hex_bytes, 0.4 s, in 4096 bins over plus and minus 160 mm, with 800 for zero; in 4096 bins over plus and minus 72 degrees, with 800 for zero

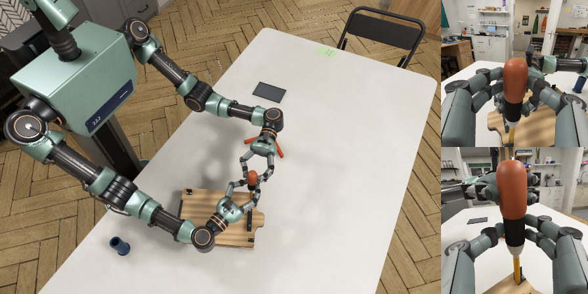R 56 884 434, 66 -4 75, 75 0 -66, 23, tips 0 -20 144, 12 20 146, -12 20 146. L 62 835 443, -37 4 -93, -93 1 37, 27, tips 0 23 145, 12 -21 146, -12 -21 146. Base. Camera 1088, -4 83 56, 100 5 0

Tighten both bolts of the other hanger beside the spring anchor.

830803803800800800F0F8008008008008008008008008008307F57F6800800800E6D8008008008007EC8178007EE803800800800
